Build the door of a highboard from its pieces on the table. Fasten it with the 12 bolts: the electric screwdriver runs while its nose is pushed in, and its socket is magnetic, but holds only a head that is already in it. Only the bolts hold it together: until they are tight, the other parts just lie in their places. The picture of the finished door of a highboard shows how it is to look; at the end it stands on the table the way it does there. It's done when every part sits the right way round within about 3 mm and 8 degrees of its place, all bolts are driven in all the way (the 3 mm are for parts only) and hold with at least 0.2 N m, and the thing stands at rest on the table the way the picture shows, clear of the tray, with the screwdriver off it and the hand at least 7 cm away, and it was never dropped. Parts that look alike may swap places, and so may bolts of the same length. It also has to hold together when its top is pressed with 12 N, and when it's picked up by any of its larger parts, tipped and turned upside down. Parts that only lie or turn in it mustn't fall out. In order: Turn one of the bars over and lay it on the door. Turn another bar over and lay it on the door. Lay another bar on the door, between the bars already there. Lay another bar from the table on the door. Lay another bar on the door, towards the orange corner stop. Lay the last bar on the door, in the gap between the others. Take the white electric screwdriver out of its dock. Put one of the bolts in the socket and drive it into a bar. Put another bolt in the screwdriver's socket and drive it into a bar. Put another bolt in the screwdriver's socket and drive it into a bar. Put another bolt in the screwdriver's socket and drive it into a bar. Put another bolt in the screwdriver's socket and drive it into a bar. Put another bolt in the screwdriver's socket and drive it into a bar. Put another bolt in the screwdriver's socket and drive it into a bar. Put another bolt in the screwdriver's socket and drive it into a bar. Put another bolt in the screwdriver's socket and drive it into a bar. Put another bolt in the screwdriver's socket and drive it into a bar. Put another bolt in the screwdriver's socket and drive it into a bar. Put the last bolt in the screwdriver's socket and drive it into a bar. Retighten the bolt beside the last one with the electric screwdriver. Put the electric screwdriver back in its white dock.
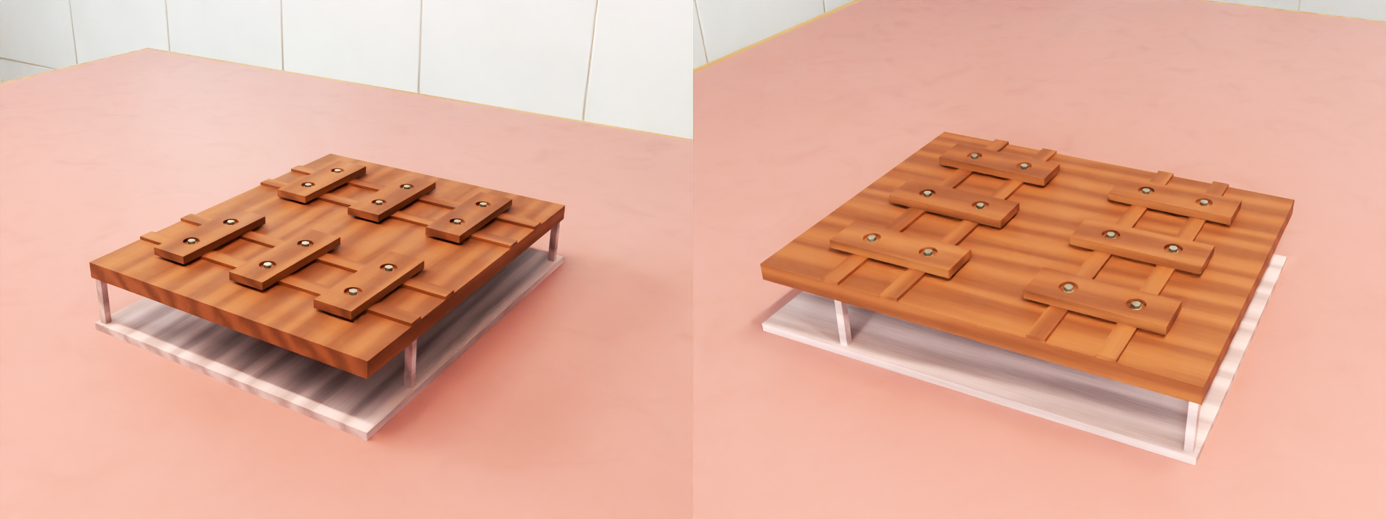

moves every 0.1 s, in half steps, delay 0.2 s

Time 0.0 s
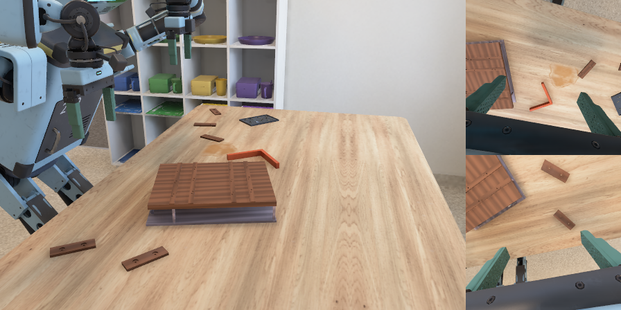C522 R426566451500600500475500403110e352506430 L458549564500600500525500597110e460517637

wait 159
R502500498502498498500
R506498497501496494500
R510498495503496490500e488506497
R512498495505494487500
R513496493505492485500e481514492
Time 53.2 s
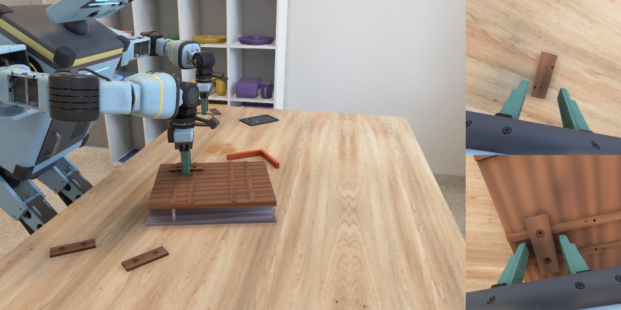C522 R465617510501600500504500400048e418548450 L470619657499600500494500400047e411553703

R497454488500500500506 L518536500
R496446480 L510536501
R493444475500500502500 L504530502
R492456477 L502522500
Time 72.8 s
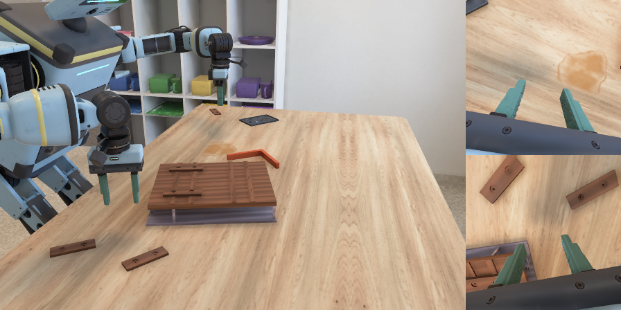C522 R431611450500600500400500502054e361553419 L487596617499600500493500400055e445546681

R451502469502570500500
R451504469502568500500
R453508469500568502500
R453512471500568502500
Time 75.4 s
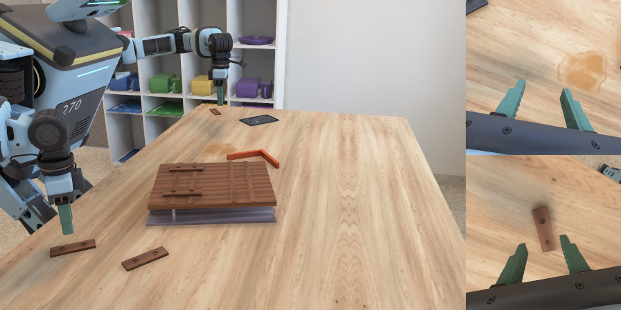C522 R409617436500600500462500592046e334552420 L487596617499600500493500400055e445547681

R500538502500502500500
R500538502
R500532502
R498530502
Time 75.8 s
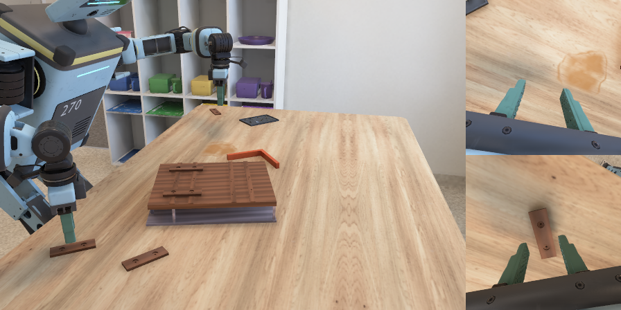C522 R409624436500600500462500593046e336552420 L487596617499600500493500400055e445547681

R498530500
R500524500
R500514500
R500508500
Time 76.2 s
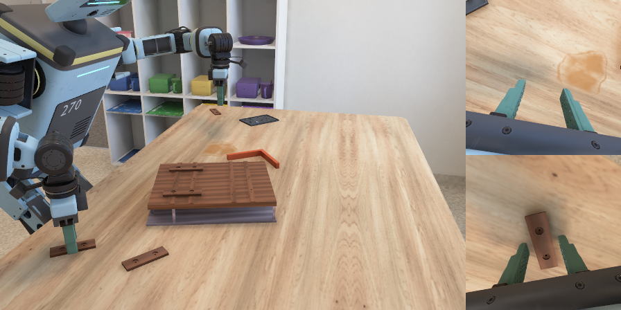C522 R409630436500600500462500593046e337553420 L487596617499600500493500400055e445547681

hold
hold
R500500500500500500460
R500500500500500500460
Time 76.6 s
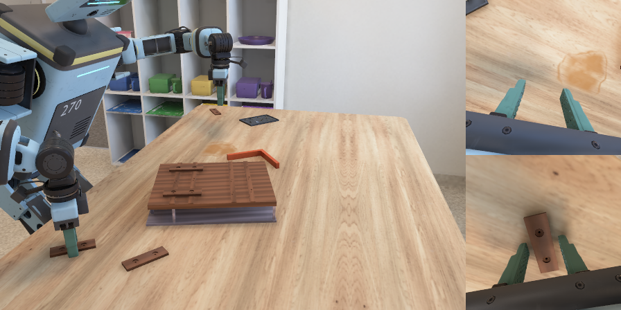C522 R409631436500600500462500593046e337554420 L487596617499600500493500400055e445547681

R500500500500500500461
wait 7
R500498500
R500488500
R500476500
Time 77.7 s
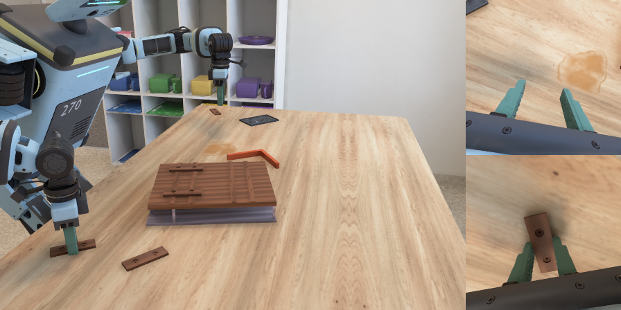C522 R409631436500600500462500593029e337554420 L487596617499600500493500400055e445547681

R504462504500502500500
R509450507
R520436518500506500500
R534428535500510500500
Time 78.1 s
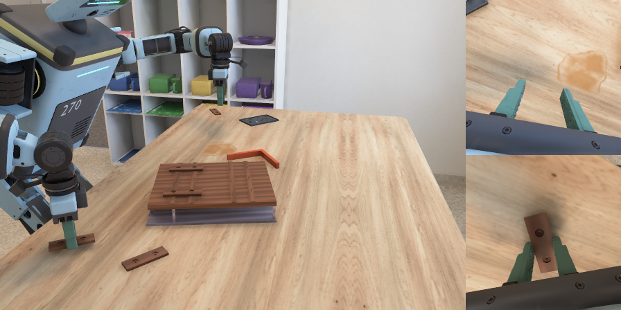C522 R409625437500600500463500593029e336553420 L487596617499600500493500400055e445547681

R553436551500512502500
R567456564500514502500
R573476569500514500500e604508497
R576488571500512500500
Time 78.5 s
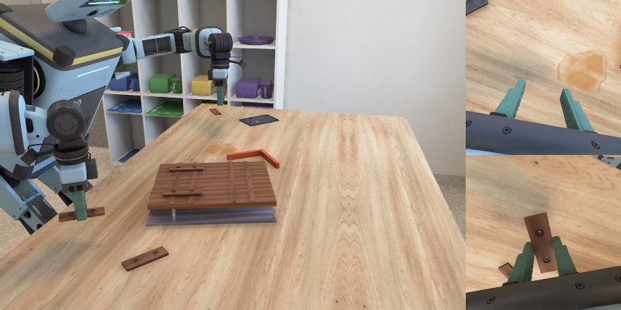C522 R418610446500600500470500596029e349554418 L487596617499600500493500400055e445547681

R578492572500510500500
R578496574500512500500
R578498574500512498500
R576498575500510498500
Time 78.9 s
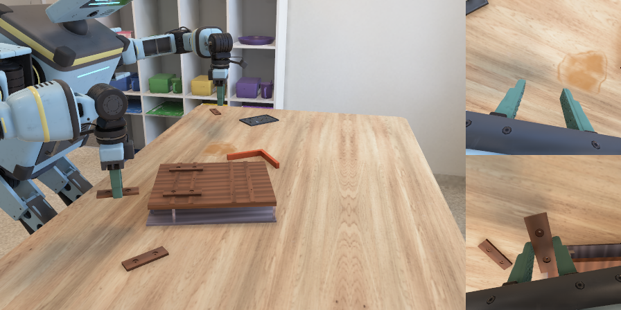C522 R435608462499600500480500598029e374556421 L487596617499600500493500400055e445547681

R576500575500512500500e599500542
R578502572500512500500
R573504567500510498500
R565510562500510498500
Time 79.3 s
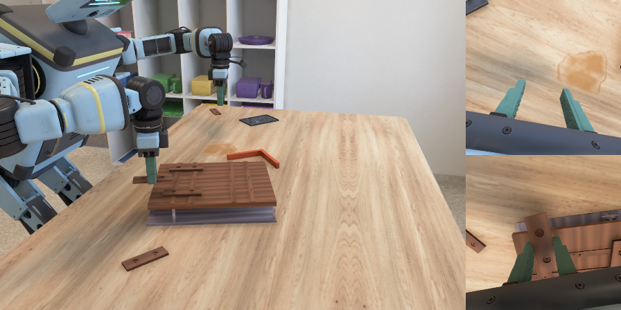C522 R452608478499600500489500599029e396557431 L487597617499600500493500400055e445547681

R547512545500508498500
R527512527
R513508513502502500500
R504504504
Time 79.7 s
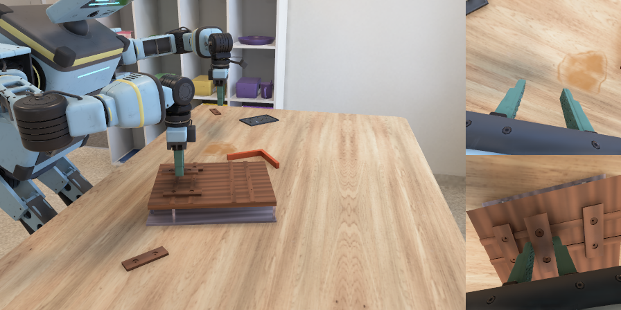C522 R465610490500600499495501600029e408558440 L487596617499600500493500400055e445547681

hold
hold
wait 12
R500504500
R500516500
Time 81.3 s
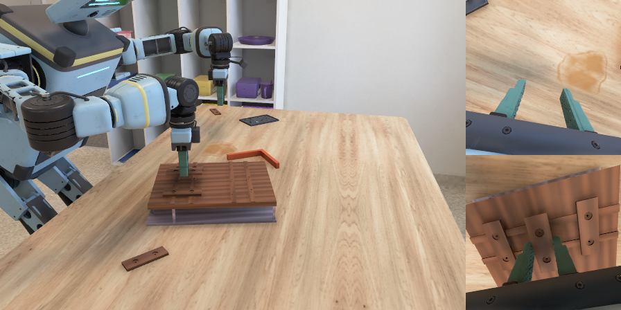C522 R466610491499600500496500600029e408559440 L487596617499600500493500400055e445547681

R498524500
R498522502
R500518502
R500514500
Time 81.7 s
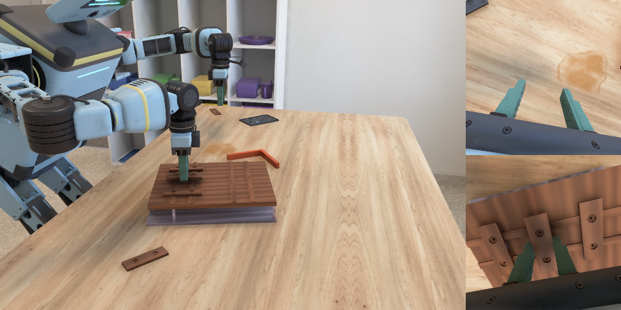C522 R465614491500600500496500600029e408561440 L487596617499600500493500400055e445547681

R500508500
R500506500
hold
R500506500
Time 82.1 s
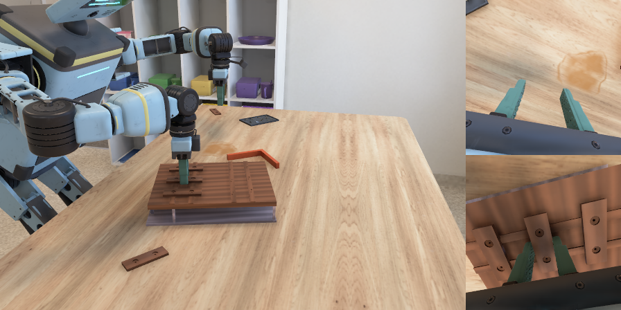C522 R465616492500600500496500600029e408562440 L487596617499600500493500400055e445547681

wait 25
R500506500500500500519
hold
hold
hold
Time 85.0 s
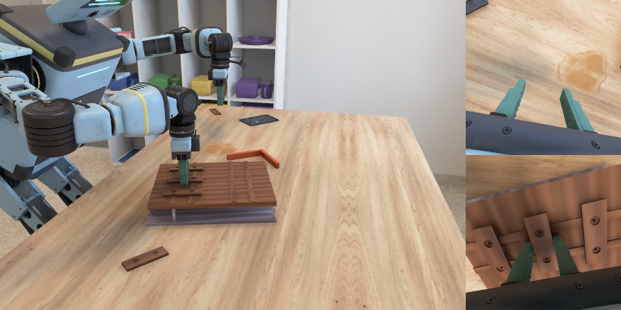C522 R465617492500600500496500600046e408562440 L487596617499600500493500400055e445547681

R500498500
R500492498
R500480498
R500470500
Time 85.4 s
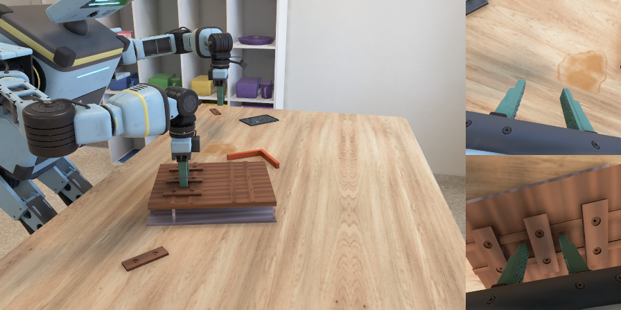C522 R465616491500600500496500600048e408562440 L487596617499600500493500400055e445547681

R500462502
R500454500
R500452500
R498462500
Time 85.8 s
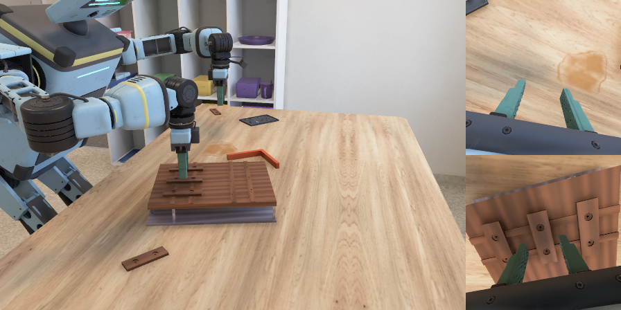C522 R465608491500600500496500600048e408558440 L487596617499600500493500400055e445547681

R500476500
R500488500
hold
hold
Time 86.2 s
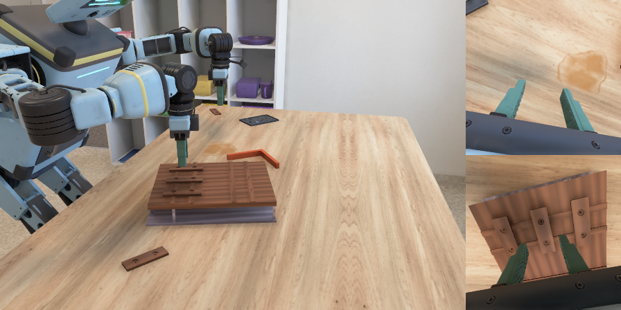C522 R465602491500600500496500600048e408556440 L487596617499600500493500400055e445547681

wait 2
B500499500
B502495500
B506488500
B509481500
B511475500
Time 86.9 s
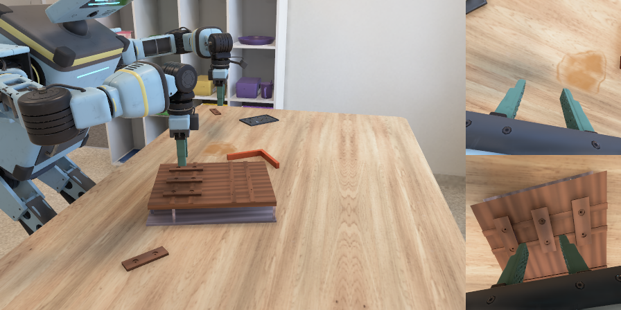C522 R466602489500600500496500600048e409556437 L487596615499600500493500400055e445547678

B513471500
B515469500
B515468500
B514469500
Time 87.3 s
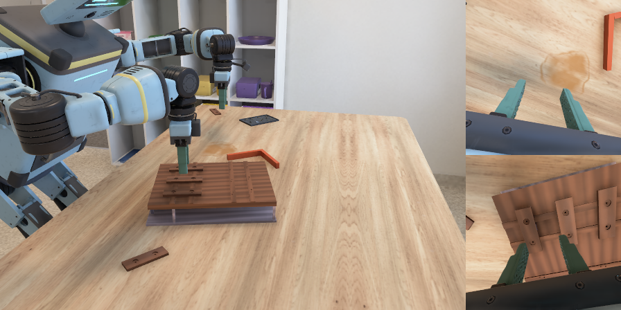C522 R468602476500600500496500600048e411556424 L490596601499600500493500400055e448547665

B513472500
R498500502498500500500 B511476500
R500500502 B508482500
B505489500
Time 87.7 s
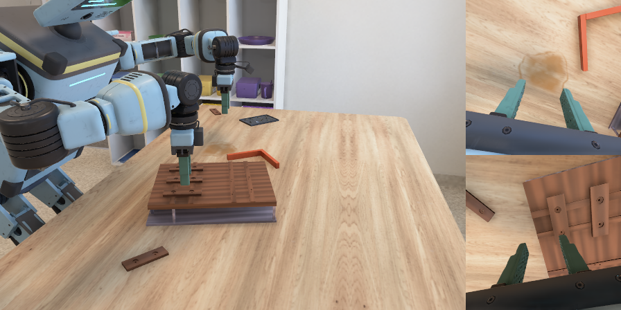C522 R470602462500600500496500600048e414556410 L492596587499600500493500400055e450547651

hold
hold
hold
hold
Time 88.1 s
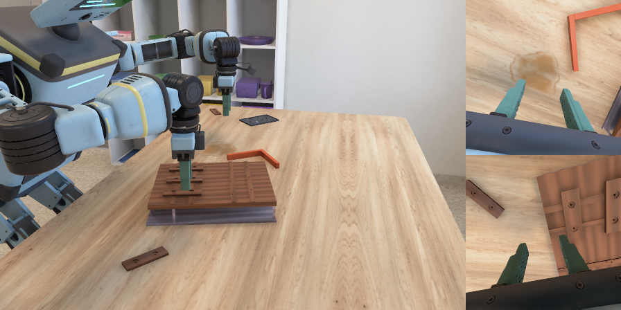C522 R471602459500600500496500600048e414556407 L493596584499600500493500400055e451547648

hold
hold
hold
hold
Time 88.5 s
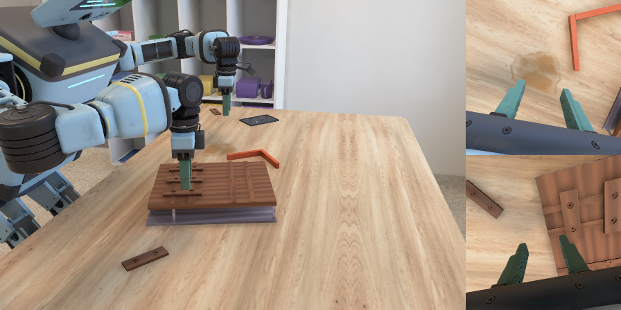C522 R471602459500600499496501600048e414556407 L493596584499600500493500400055e451547648

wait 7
R498500498500500500506
R495502490500496500500
R488506479500490500500
R476512462500480500500
R466516447500474500500
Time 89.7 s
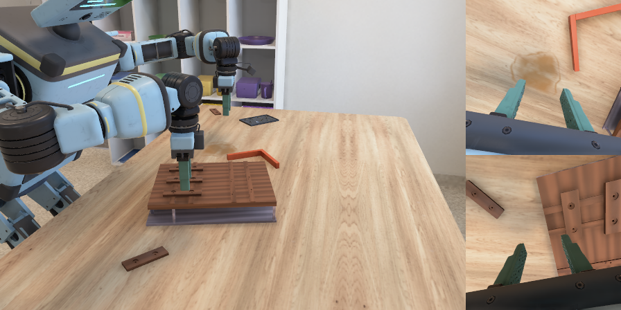C522 R470602457500600499493501600054e412556406 L493596584499600500493500400055e451547648

R459520434500468500500
R454522424500464500500
R450526423500462500500
R452528426502462500500
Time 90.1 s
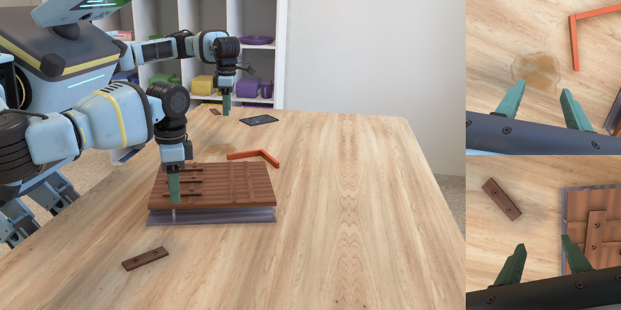C522 R462606445500600499472501596054e399558397 L493596584499600500493500400055e451547648

R459532438500466502500
R469532449500470502500
R480526466500480500500
R490516481500490500500
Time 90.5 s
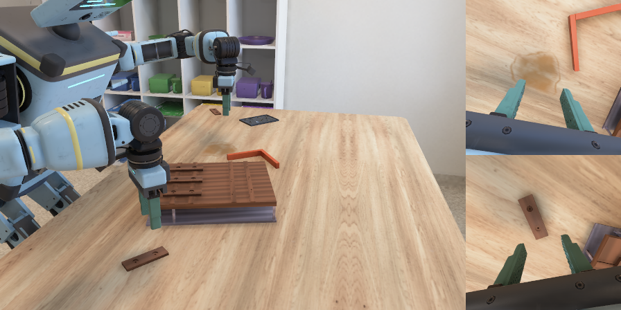C522 R453613430500600500447500585054e385559390 L493596584499600500493500400055e451547648

R495508494500494500500
hold
R500500500
hold
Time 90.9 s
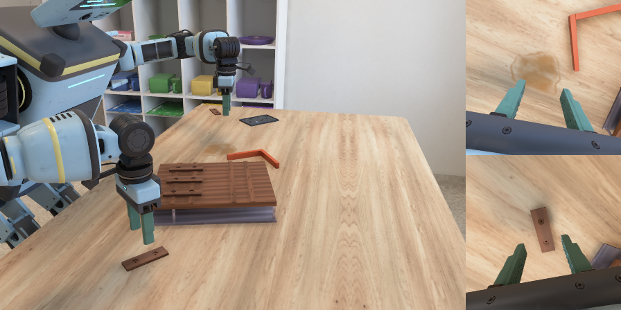C522 R451616426500600500440500580054e383560390 L493596584499600500493500400055e451547648

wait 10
R500500500500500500492
R500508500
R500520502
R502532502e504504502
R504538502500502500500
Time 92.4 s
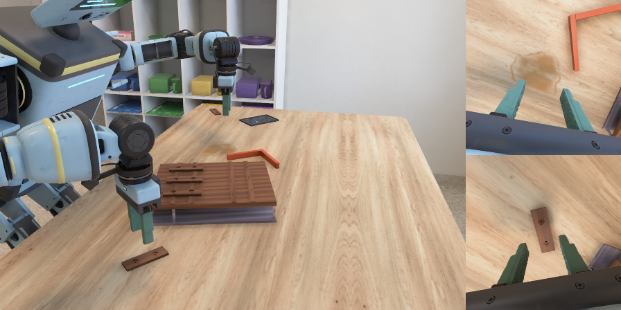C522 R451617426500600500440500580046e383561390 L493596584499600500493500400055e451547648

R502536500
R500534500
R500530500
R500526500
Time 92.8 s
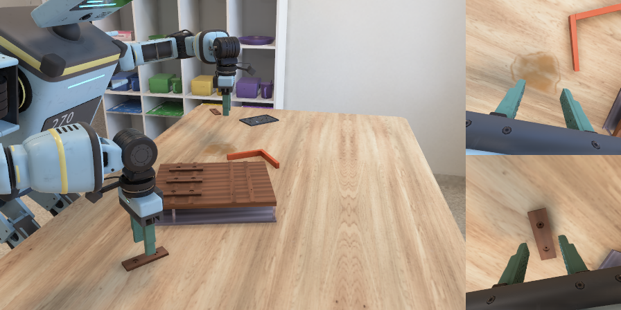C522 R451625426500600500441500581046e384563390 L493596584499600500493500400055e451547648

R500522500
R500516500
hold
hold
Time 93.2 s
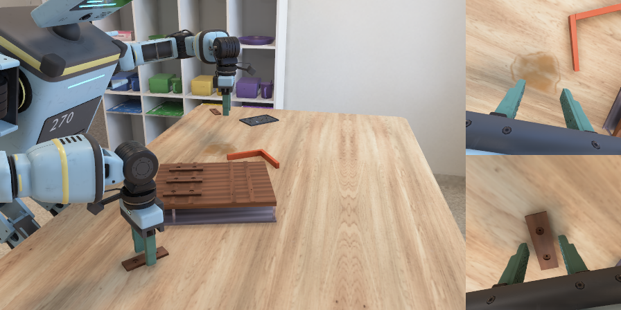C522 R451631426500600500441500581046e384565391 L493596584499600500493500400055e451547648

R500500502500500500460
R500500500500500500460
R500500500500500500462
hold
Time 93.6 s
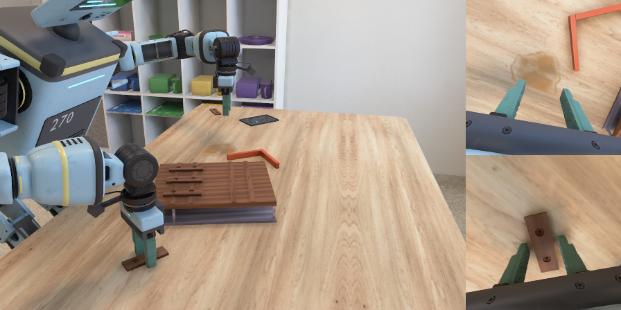C522 R451631427500600500441500581031e384565391 L493596584499600500493500400055e451547648

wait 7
R500492500
R500482500
R502468502
R504456504500502500500
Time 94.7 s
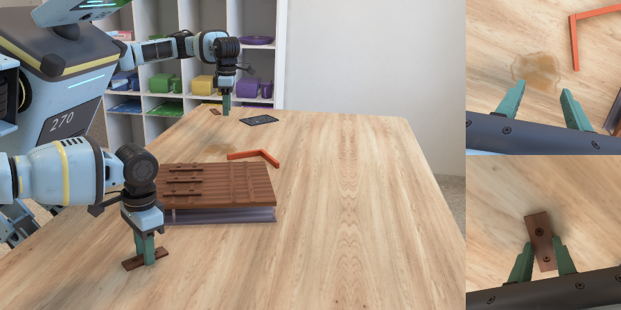C522 R451630426500600500441500581029e384564390 L493596584499600500493500400055e451547648

R513446511500508500500
R524434522500516500500
R542434538500520500500e552478517
R555446551500522500500
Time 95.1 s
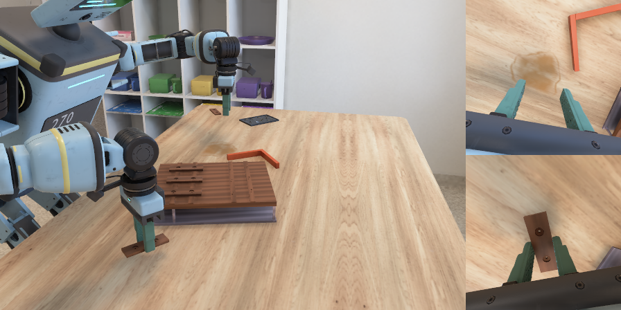C522 R453619428500600500445500583029e387561391 L493596584499600500493500400055e451547648

R566464560500524502500
R571482565500522500500
R573492567500520500500
R573494567500520498500
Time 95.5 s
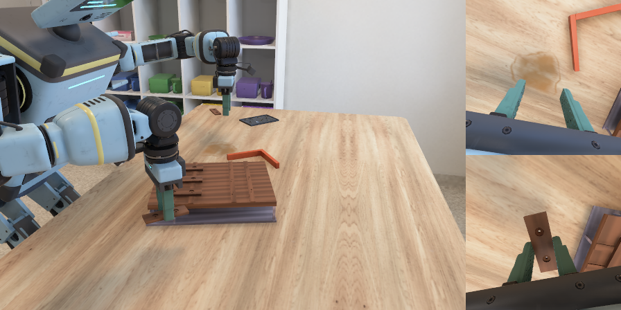C522 R466609440499600501460499592029e404559399 L493596584499600500493500400055e451548648

R573494567500520498500
R573496567500520498500
R573498567500520500500
R575500567500520500500
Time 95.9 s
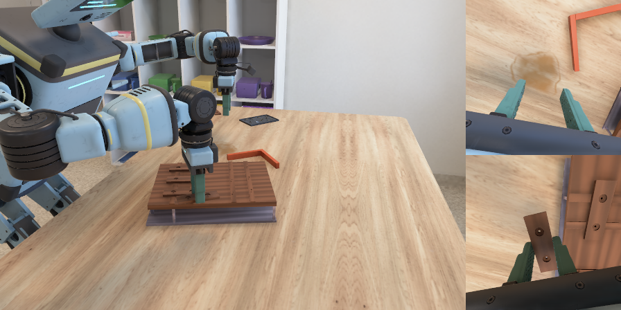C522 R482608455500600500475499597029e421559414 L493596584499600500493500400055e451548648

R571504563498520498500
R560510556498518498500
R544514540500514498500
R530514523500508498500
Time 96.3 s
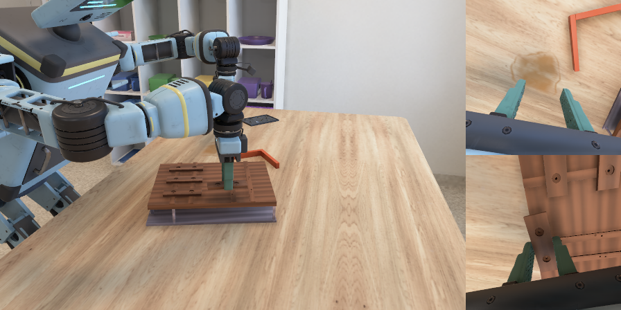C522 R498608470499600500490500600029e433558432 L493596584499600500493500400055e451548648

R515510511500504498500
R504504504
hold
R500500500
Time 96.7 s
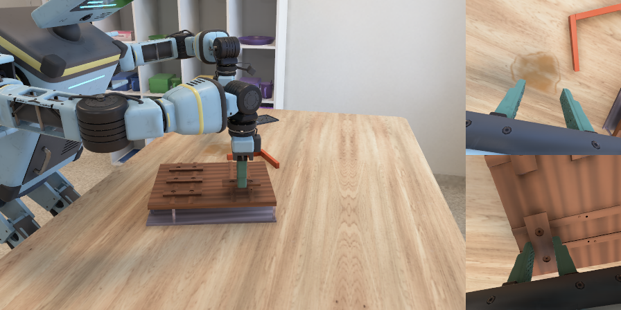C522 R503610474500600500496500600029e435559438 L493596584499600500493500400055e451548648

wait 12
R502508500
R502520500
R502524502
R502520500
